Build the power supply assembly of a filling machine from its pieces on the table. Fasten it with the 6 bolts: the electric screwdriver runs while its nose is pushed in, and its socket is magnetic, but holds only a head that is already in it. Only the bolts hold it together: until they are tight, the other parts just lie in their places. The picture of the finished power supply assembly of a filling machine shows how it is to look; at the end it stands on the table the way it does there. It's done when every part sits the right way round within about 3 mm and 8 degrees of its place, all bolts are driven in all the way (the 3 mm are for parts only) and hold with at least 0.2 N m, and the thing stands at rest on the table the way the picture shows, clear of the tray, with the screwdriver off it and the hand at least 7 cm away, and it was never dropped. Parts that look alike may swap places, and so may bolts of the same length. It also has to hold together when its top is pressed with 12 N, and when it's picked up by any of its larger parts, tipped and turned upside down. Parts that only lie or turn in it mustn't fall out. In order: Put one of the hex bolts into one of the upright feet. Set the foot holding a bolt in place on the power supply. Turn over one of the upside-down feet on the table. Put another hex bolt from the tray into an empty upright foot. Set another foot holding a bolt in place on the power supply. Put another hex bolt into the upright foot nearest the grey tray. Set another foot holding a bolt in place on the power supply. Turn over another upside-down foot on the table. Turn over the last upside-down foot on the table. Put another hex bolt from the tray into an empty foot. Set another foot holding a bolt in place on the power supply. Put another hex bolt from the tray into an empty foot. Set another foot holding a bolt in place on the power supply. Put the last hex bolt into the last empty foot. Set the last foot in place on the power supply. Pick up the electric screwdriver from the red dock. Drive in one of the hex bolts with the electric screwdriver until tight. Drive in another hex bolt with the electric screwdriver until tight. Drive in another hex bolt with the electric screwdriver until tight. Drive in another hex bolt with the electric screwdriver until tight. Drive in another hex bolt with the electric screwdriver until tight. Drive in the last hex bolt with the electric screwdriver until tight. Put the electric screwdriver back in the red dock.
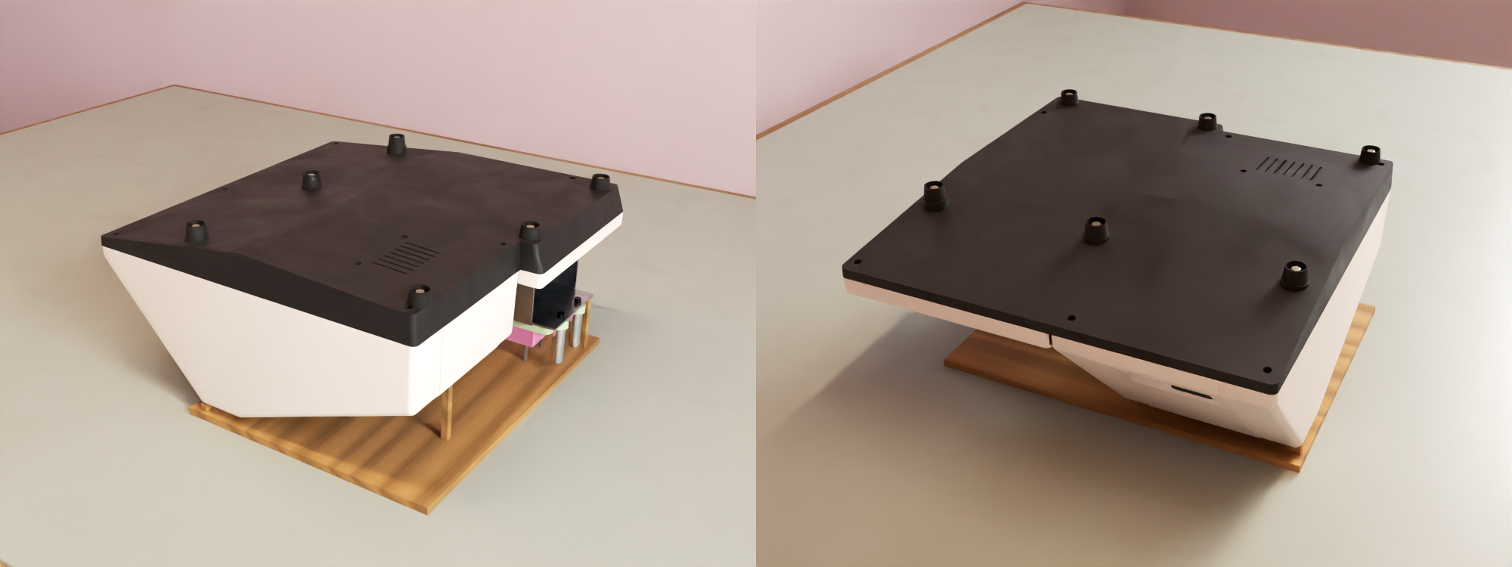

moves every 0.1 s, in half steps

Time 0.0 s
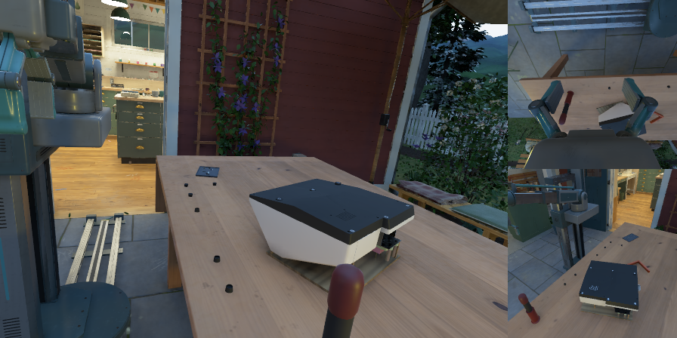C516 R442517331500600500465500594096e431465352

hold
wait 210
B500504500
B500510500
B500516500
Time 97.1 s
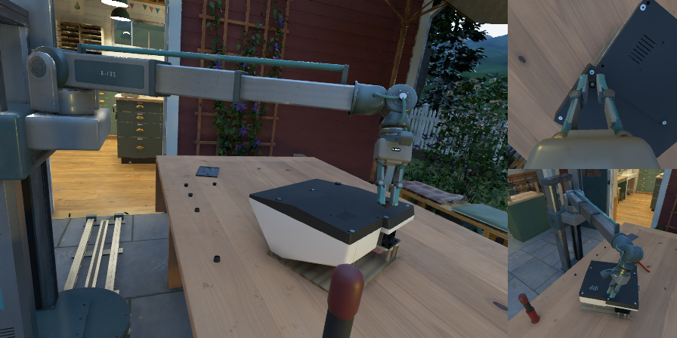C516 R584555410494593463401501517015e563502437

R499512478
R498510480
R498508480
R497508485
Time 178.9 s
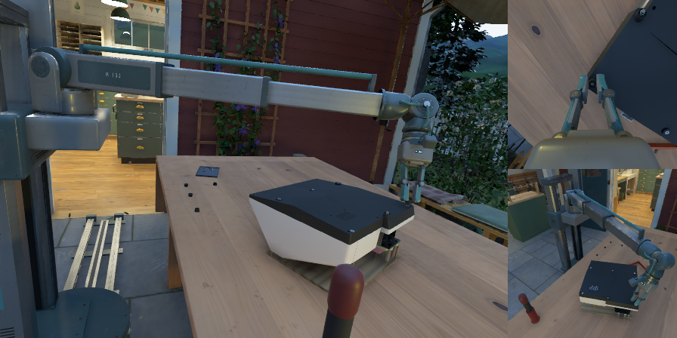C516 R607558428494593463401500517015e586504453

R501510498
R501510498
R500508500
hold
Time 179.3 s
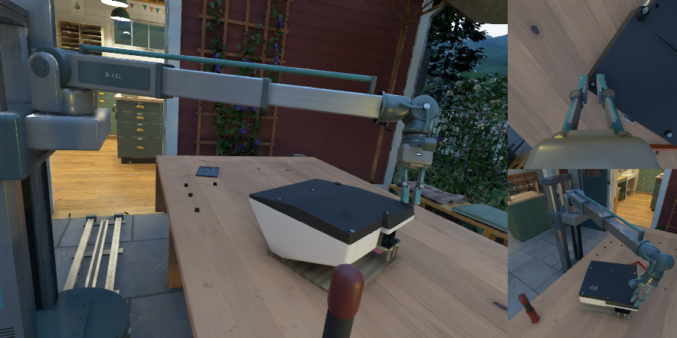C516 R607559428494593463401500517015e586506453

R497502501
hold
R497500501
R497500501
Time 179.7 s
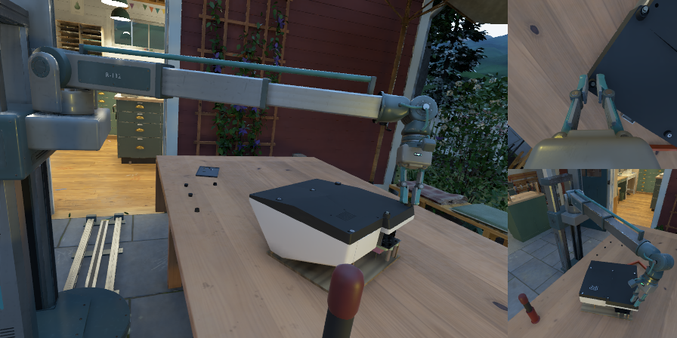C516 R606559428494593463401500517015e585506453

hold
R497500501
hold
hold
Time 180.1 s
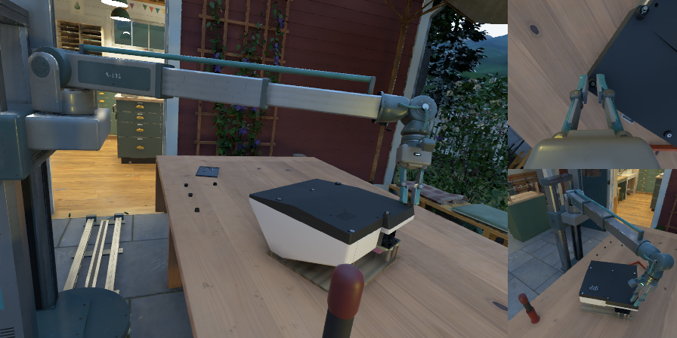C516 R606559428494593463401500517015e585506453

hold
hold
hold
hold
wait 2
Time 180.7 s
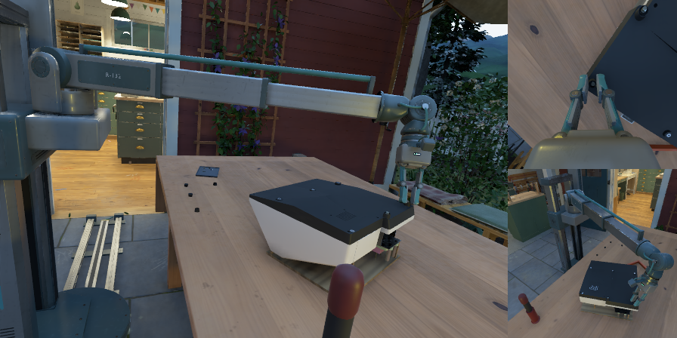C516 R606559428494593463401500517015e585506453

hold
R500500500
R501496498
R503492499
R503490499
R504490500
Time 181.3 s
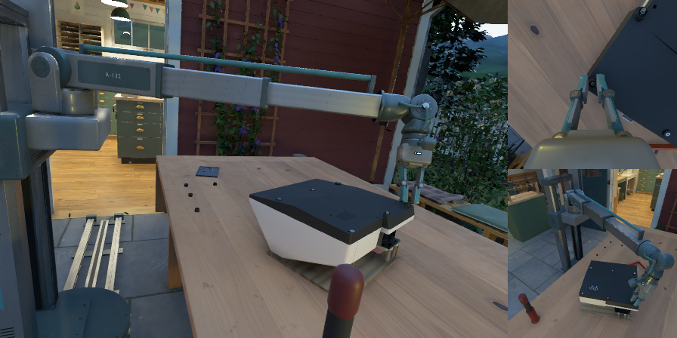C516 R606558428494593463401500517015e585505453

hold
hold
R500502500
R500504500
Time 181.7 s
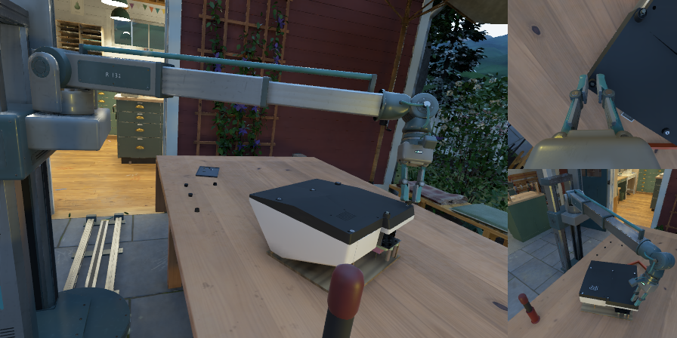C516 R607558428494593463401500517015e586504453

R500506500
R500506500
hold
R497504501
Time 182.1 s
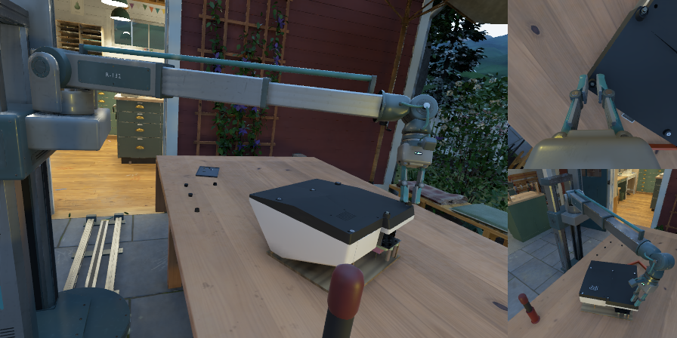C516 R607558428494593463401500517015e586505453

hold
hold
R497500501
hold
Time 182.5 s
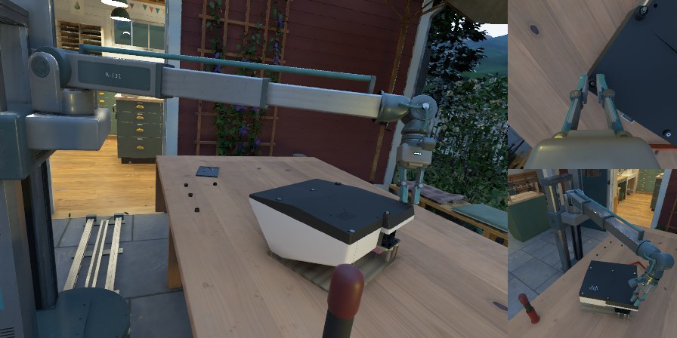C516 R606559428494593463401500517015e585505453

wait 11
R501500498
R503500499
R503502499
hold
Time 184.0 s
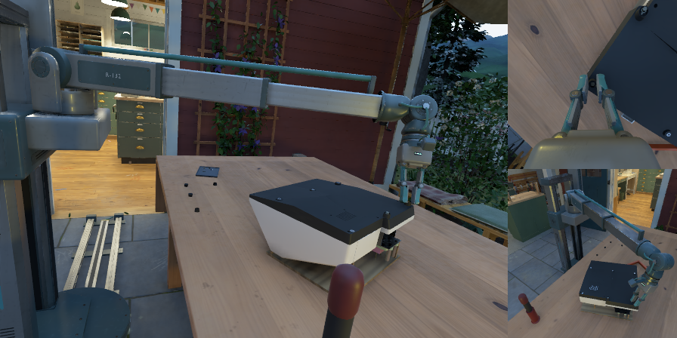C516 R606559428494593463401500517015e585505453

R503504499
R503504499
hold
hold
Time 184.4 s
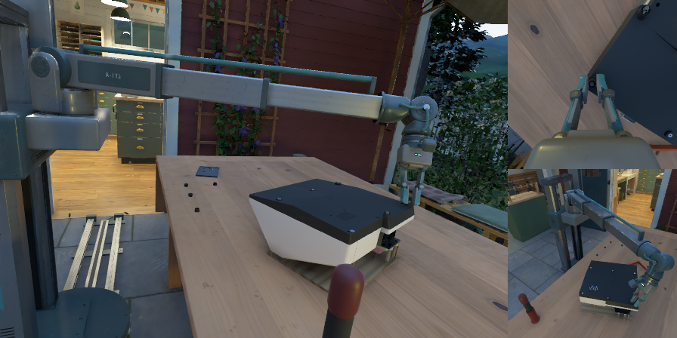C516 R607559428494593463401500517015e586506453

hold
hold
hold
hold
